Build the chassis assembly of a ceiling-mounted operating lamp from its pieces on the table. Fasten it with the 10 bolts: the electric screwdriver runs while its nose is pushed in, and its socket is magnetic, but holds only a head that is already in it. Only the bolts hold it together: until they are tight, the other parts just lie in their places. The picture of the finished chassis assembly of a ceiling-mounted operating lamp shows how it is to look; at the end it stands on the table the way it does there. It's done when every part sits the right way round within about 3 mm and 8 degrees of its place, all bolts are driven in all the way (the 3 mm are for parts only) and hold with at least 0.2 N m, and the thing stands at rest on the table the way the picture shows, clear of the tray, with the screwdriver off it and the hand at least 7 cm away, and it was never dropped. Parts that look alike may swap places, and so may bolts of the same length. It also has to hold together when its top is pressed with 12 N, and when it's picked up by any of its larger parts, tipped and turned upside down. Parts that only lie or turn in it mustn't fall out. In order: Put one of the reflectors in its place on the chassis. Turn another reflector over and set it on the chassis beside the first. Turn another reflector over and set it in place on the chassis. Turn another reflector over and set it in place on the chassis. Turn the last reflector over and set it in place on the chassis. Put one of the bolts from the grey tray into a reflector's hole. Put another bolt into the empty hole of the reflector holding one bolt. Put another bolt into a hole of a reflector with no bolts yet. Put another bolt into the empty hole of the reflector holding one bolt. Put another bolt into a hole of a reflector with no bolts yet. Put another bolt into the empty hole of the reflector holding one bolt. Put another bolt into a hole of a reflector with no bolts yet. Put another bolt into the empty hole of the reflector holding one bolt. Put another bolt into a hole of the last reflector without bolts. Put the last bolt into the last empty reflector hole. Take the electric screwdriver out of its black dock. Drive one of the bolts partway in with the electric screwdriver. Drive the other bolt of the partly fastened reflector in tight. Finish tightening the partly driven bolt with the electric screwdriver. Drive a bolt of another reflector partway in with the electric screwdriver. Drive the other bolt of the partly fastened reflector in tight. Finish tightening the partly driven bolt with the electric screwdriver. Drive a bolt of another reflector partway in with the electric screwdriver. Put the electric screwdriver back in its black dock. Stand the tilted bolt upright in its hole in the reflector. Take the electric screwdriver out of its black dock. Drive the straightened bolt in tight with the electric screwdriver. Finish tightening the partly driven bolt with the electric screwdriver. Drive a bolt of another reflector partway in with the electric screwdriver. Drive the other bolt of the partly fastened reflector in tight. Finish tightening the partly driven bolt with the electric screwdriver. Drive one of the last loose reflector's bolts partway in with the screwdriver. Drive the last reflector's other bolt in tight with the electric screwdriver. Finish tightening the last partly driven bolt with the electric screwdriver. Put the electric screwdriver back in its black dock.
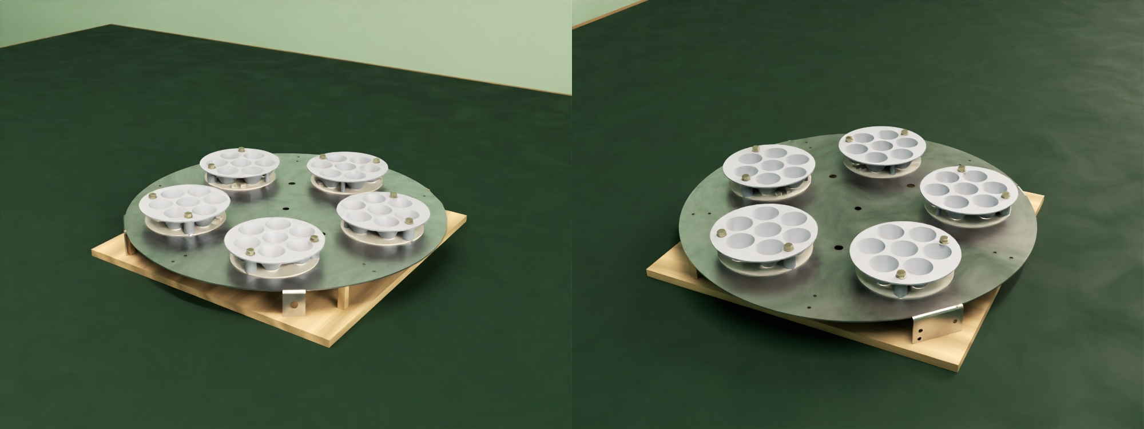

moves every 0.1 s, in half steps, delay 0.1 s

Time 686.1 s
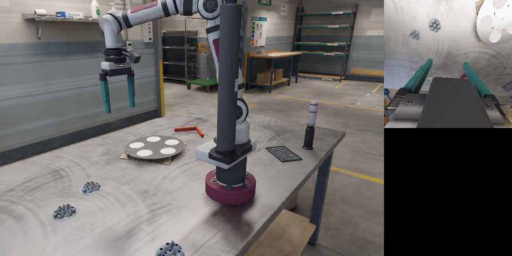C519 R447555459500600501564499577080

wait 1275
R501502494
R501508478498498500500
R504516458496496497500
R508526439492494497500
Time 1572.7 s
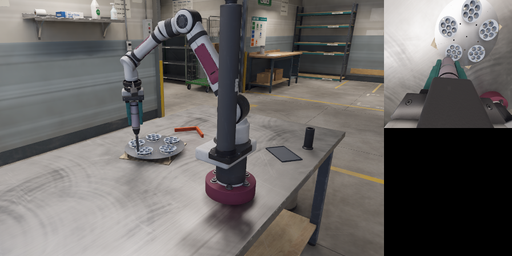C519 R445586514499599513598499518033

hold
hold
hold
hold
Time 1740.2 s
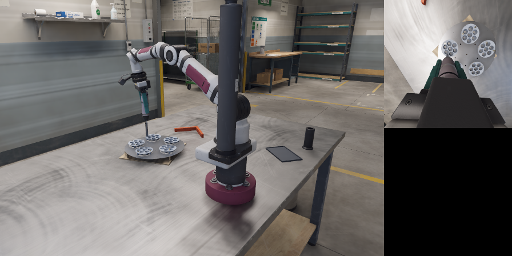C519 R448585557513599506544500410032

hold
hold
hold
hold
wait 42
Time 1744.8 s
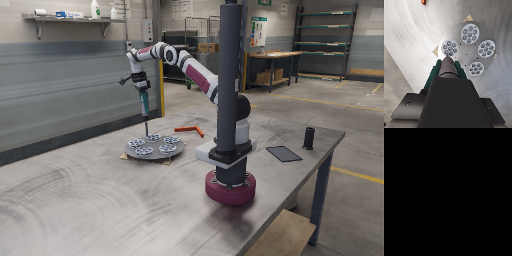C519 R448585557513599506544500410032

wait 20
R498504498
R495502493505500497500
R491502489507500493500
R490502486509500491500
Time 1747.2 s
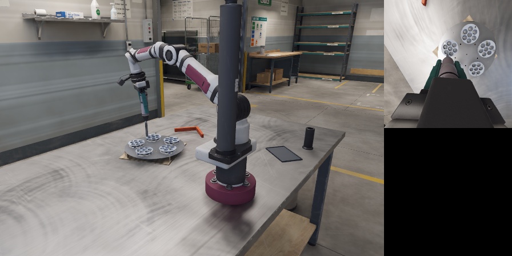C519 R448585556515599509544501410032

R488504486509500491500
R488504484511500491500
R488504484511500491500
R488504484509500491500
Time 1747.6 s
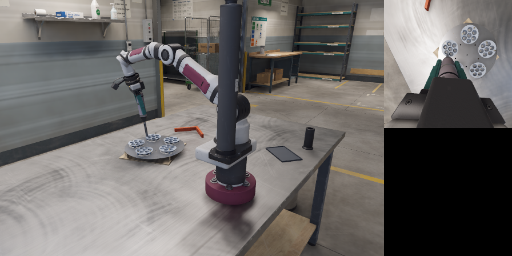C519 R445585553522596518545507411032

R488506486509500491500
R488508484511500491500
R488508484511500491500
R488508486509500491500
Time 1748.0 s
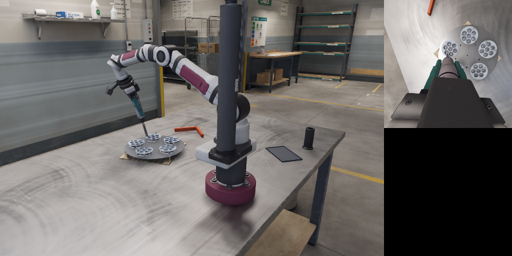C519 R443586550530592527545512412032

R489508488509500491500
R491506491507500493500
R495504493505500497500
R498500498
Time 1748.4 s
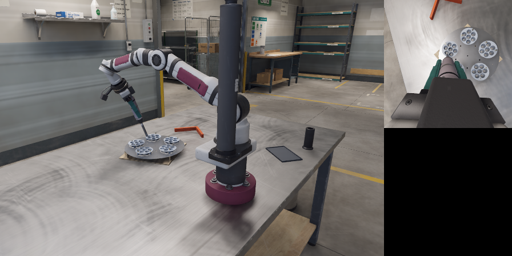C519 R441586548536587534546515413032

R500494500
R500488500
R500482500
R502480502500500500500
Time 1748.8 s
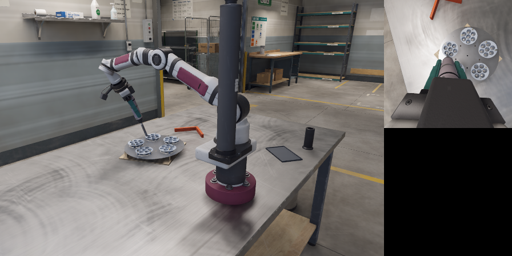C519 R441585548535588533546515413032

R507484507495500503500
R520486519489500507500
R532486533484500512500
R544488546481500518500
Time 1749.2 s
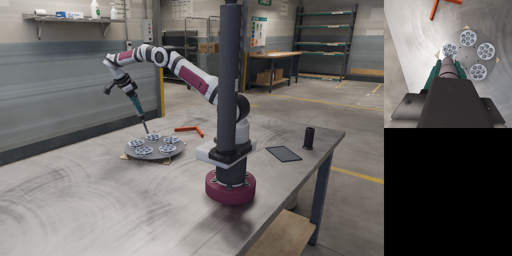C519 R444582551532591528546512412032

R551490553477502519500
R553492554475500519500
R548496549479500517500
R535498537486500514500
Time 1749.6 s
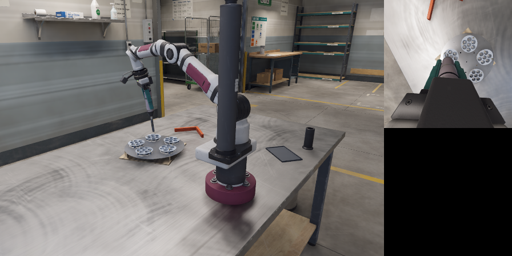C519 R454581562518598512545502410032

R523498523491500509500
R511498512
hold
hold
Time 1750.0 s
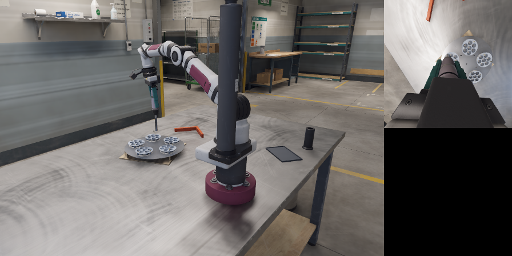C519 R459581566513599505544499410032

hold
hold
hold
hold
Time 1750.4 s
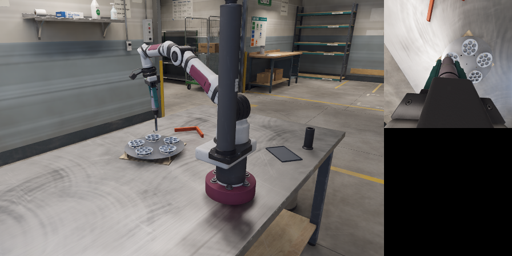C519 R458581566513599506544499410032

hold
hold
hold
hold
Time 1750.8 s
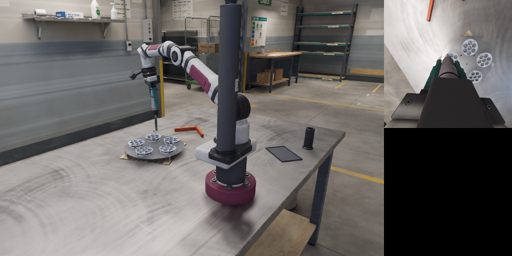C519 R458581566513599506544499410032

hold
hold
hold
hold
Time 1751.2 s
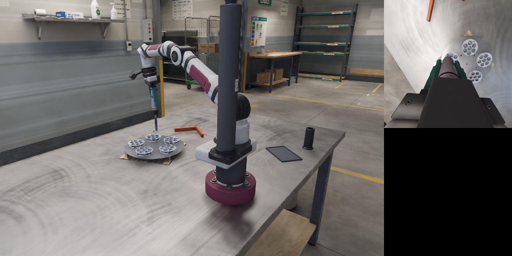C519 R458581566513599506544499410032

hold
hold
hold
hold
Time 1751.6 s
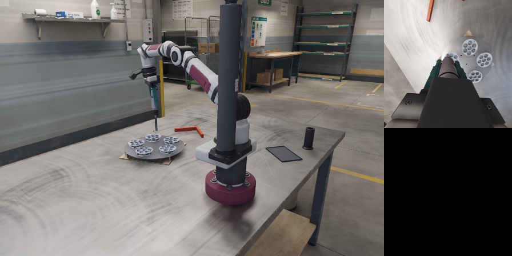C519 R458581566513599506544499410032

hold
hold
hold
hold
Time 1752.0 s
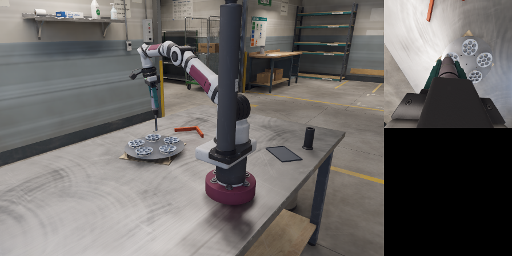C519 R458581566513599506544499410032

hold
hold
hold
hold
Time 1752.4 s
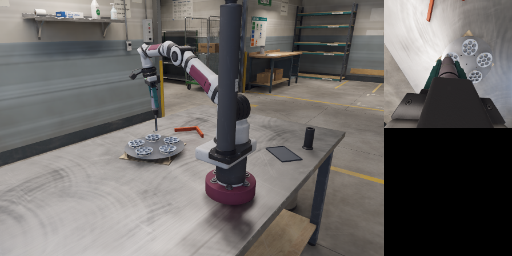C519 R458581566513599506544499410032

hold
hold
hold
hold
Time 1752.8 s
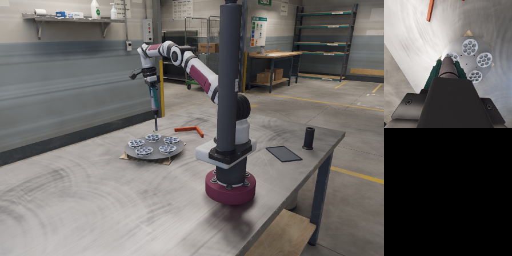C519 R458581566513599506544499410032

hold
hold
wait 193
R500494500
R502486500
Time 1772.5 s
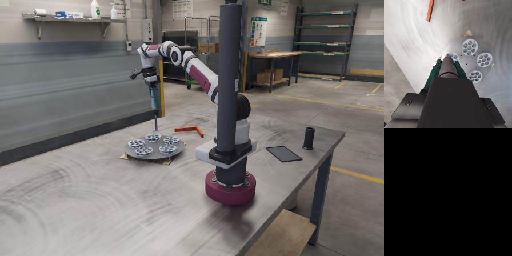C519 R458581566513599506544499410032

R510476501500502500500
R525466505500504500500
R545464510500506500500
R567470515500510500500
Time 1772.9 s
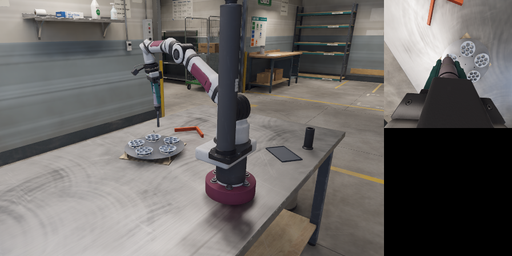C519 R462575567512599505543500409032

R582476517500512500500
R592478519500512498500
R599482517498514498500
R601484514498514498500
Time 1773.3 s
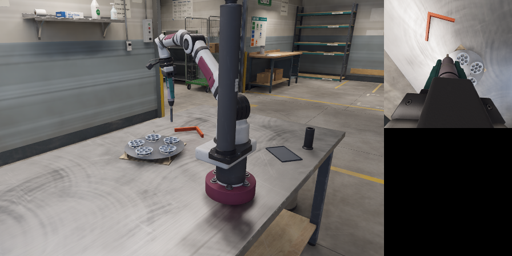C519 R480570571513599505535500406032

R601486512500514498500
R602488510500514498500
R602488510500514500500
R602488508500514500500
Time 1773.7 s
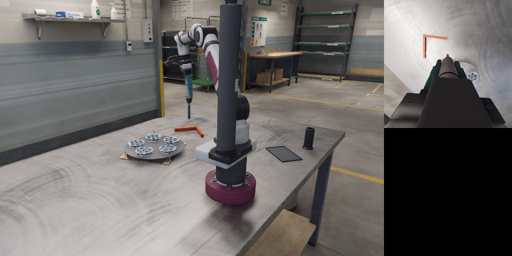C519 R502568574513599503525500403032

R602490504498514498500
R601490502498514498500
R601490500500514498500
R603492498500514498500
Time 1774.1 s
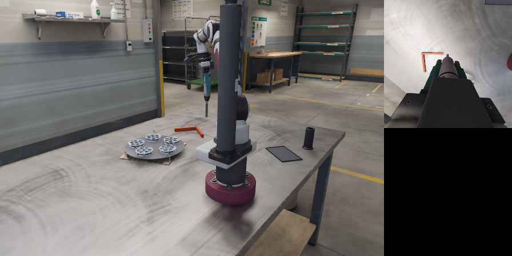C519 R523566575513599501514499401032

R602492496500514498500
R602492492500514498500
R602492490500512498500
R602494490498512498500
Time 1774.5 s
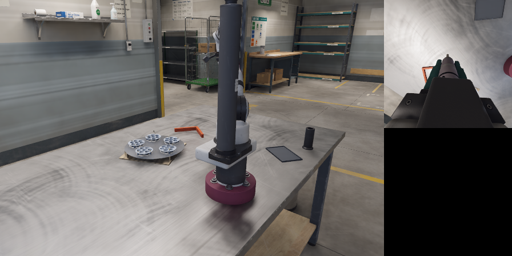C519 R545564574513599501504500400032

R603494488498514498500
R601494483500514498500
R599494481500514498500
R600496479500514500500
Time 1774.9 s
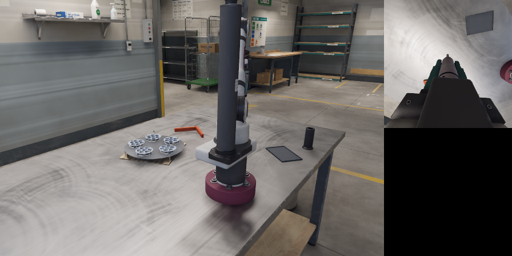C519 R567563571513599499494500400032

R600496477500514500500
R600496475500514498500
R599498473498514498500
R599498471498514498500
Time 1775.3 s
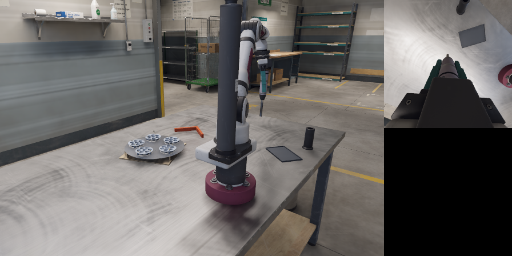C519 R588563566512599498484500401032

R599498469500514498500
R595498467500514498500
R596500465500512498500
R594502462500512498500
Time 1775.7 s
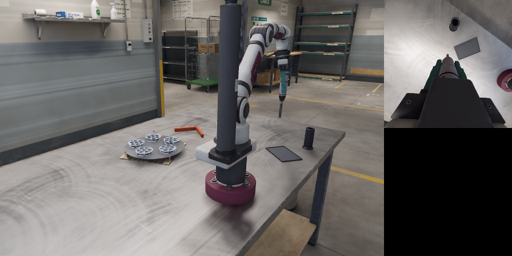C519 R609563559512599496474499403032

R592504462500514498500
R590506460498514498500
R584510461498512498500
R567516469500510498500
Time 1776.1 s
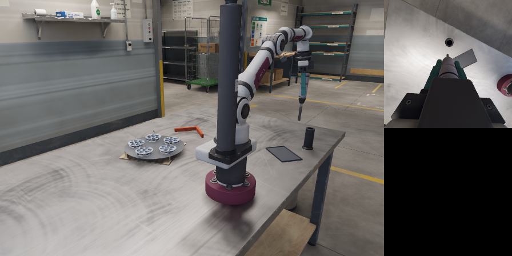C519 R629564551512599494465499406032

R548518476500508498500
R528518486
R515514494
R504506499
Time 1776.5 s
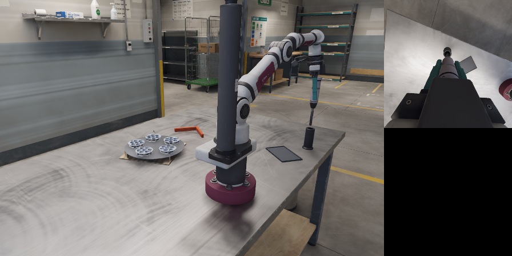C519 R638568546512599494460499408032

hold
hold
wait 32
R500500500
R500506500
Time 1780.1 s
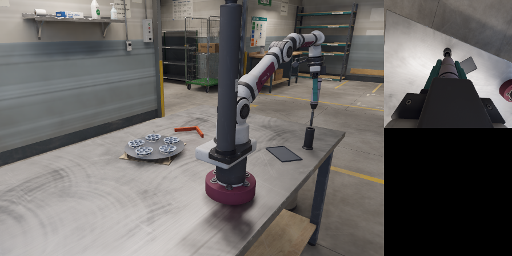C519 R638569546512599494460499408032

R500514502
R500522502
R500530500
R500538500
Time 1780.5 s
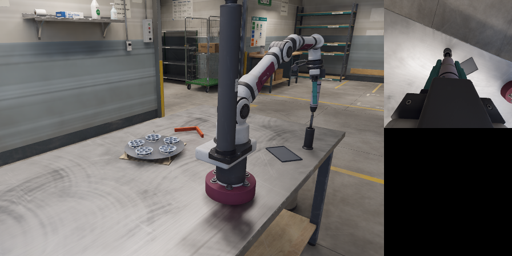C519 R638573546512599494460499408032

R500546500
R498550498500502500500
R498550498
R500548500
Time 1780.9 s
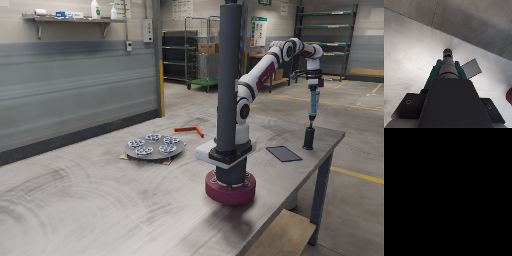C519 R638584546513599494460500408032

R500542500
R498534500
R500524500
R500516500
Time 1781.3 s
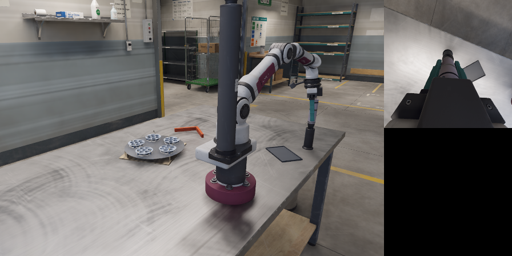C519 R638593546512599494460499409032

R500510500500500500526
R500504500
hold
hold
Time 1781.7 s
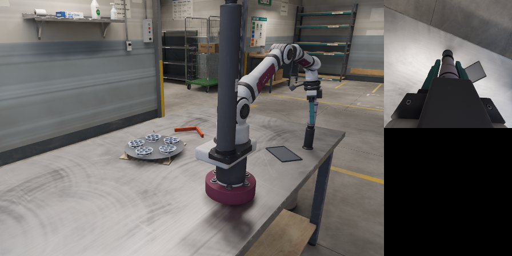C519 R638594546512599494460499408045

hold
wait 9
R500494500
R500486500
R500472500
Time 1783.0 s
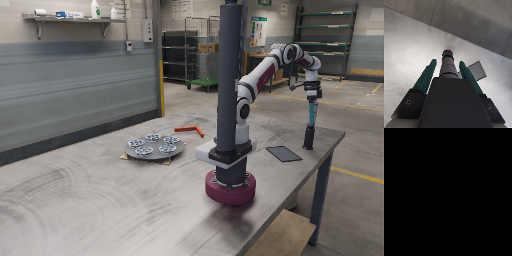C519 R638594546512599494460500409058

R500456500
R500440500
R500428500
R500424500
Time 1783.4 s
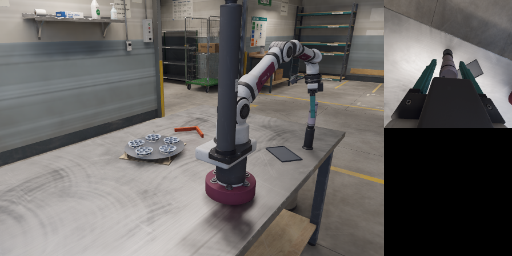C519 R638585546513599494460500408058

R500428500
R500444500
R500460500
R500478500
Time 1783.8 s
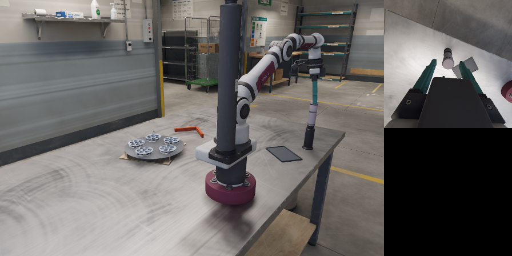C519 R638570546513599494460500409058

R500492500
hold
hold
hold
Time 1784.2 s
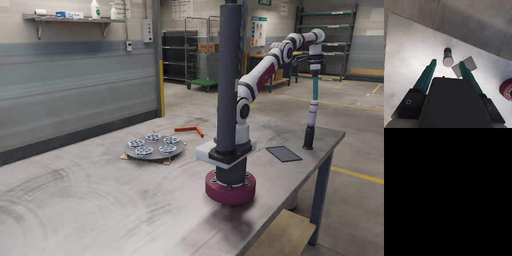C519 R638567546512599494460500409058

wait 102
R498500502
R485502508
R470502516502500500500
R450504526504500501500
R433506533504500501493
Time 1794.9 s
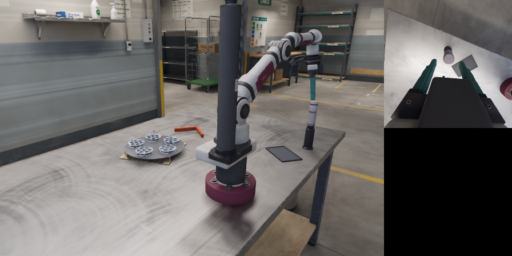C519 R635567548512599494460500409058

R418508539506500501500
R411508542506500503491
R408510542506500503500
R406512540506500503495
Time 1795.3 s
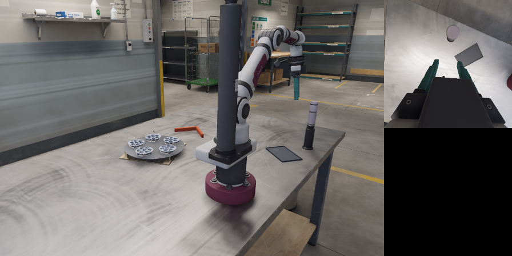C519 R619569556512599498460503409047

R405512533505502505500
R403514531505502505495
R403514531505500505500
R403514531505500505494
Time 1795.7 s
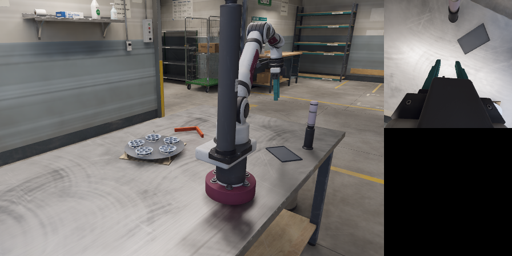C519 R598572563511599502459506409037

R401514529505500505500
R402516525503500505495
R402516523503500506500
R402516521503500506495
